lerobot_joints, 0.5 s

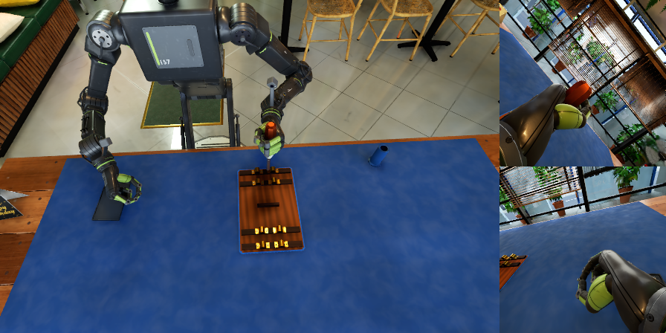R joints 5 34 -14 112 48 -47 49, 480 -148 69, 14 75 -65, 98 -19 -1, 0, tips 18 39 106, 20 52 108, 6 45 64, -10 42 57, -22 41 52. L joints -12 44 0 134 -14 -23 143, 465 237 285, 67 -74 6, -73 -67 -12, 0, tips 35 -64 102, 20 -37 68, 6 -36 68, -9 -32 64, -22 -30 61. Torso joints 391. Base. Camera 860 225 824, -53 0 -85, 4 100 -2
{"right_j1.pos": 4.9, "right_j2.pos": 33.9, "right_j3.pos": -14.2, "right_j4.pos": 111.9, "right_j5.pos": 47.5, "right_j6.pos": -47.4, "right_j7.pos": 49.4, "right_grip.pos": 0, "right_thumb_x.pos": 17.9, "right_thumb_y.pos": 39.3, "right_thumb_z.pos": 105.9, "right_index_x.pos": 19.8, "right_index_y.pos": 51.7, "right_index_z.pos": 107.8, "right_middle_x.pos": 6.3, "right_middle_y.pos": 44.8, "right_middle_z.pos": 64.0, "right_ring_x.pos": -9.8, "right_ring_y.pos": 42.4, "right_ring_z.pos": 56.7, "right_little_x.pos": -21.7, "right_little_y.pos": 41.1, "right_little_z.pos": 51.8, "left_j1.pos": -12.4, "left_j2.pos": 44.2, "left_j3.pos": 0.0, "left_j4.pos": 133.9, "left_j5.pos": -14.4, "left_j6.pos": -23.3, "left_j7.pos": 142.6, "left_grip.pos": 0, "left_thumb_x.pos": 35.1, "left_thumb_y.pos": -64.0, "left_thumb_z.pos": 102.3, "left_index_x.pos": 20.0, "left_index_y.pos": -37.4, "left_index_z.pos": 68.1, "left_middle_x.pos": 5.5, "left_middle_y.pos": -36.0, "left_middle_z.pos": 67.9, "left_ring_x.pos": -8.9, "left_ring_y.pos": -32.2, "left_ring_z.pos": 63.9, "left_little_x.pos": -21.7, "left_little_y.pos": -30.4, "left_little_z.pos": 61.5, "t1.pos": 390.6, "forward.pos": 0.0, "left.pos": 0.0, "turn_left.pos": 0.0}

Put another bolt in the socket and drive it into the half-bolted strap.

{"right_j1.pos": 11.5, "right_j2.pos": 21.5, "right_j3.pos": -20.1, "right_j4.pos": 94.9, "right_j5.pos": 83.2, "right_j6.pos": -30.0, "right_j7.pos": 25.2, "right_grip.pos": 0, "right_thumb_x.pos": 18.4, "right_thumb_y.pos": 43.0, "right_thumb_z.pos": 103.9, "right_index_x.pos": 20.2, "right_index_y.pos": 48.7, "right_index_z.pos": 105.7, "right_middle_x.pos": 6.4, "right_middle_y.pos": 44.9, "right_middle_z.pos": 64.0, "right_ring_x.pos": -9.9, "right_ring_y.pos": 42.6, "right_ring_z.pos": 56.4, "right_little_x.pos": -21.4, "right_little_y.pos": 41.0, "right_little_z.pos": 52.2, "left_j1.pos": 19.9, "left_j2.pos": 39.8, "left_j3.pos": -22.1, "left_j4.pos": 130.9, "left_j5.pos": -8.4, "left_j6.pos": -43.6, "left_j7.pos": 136.1, "left_grip.pos": 0, "left_thumb_x.pos": 34.6, "left_thumb_y.pos": -65.7, "left_thumb_z.pos": 101.5, "left_index_x.pos": 21.4, "left_index_y.pos": -47.5, "left_index_z.pos": 57.1, "left_middle_x.pos": 5.3, "left_middle_y.pos": -46.1, "left_middle_z.pos": 58.1, "left_ring_x.pos": -10.1, "left_ring_y.pos": -44.0, "left_ring_z.pos": 53.6, "left_little_x.pos": -21.9, "left_little_y.pos": -40.4, "left_little_z.pos": 46.5, "t1.pos": 391.5, "forward.pos": 0.0, "left.pos": 0.1, "turn_left.pos": 0.0}
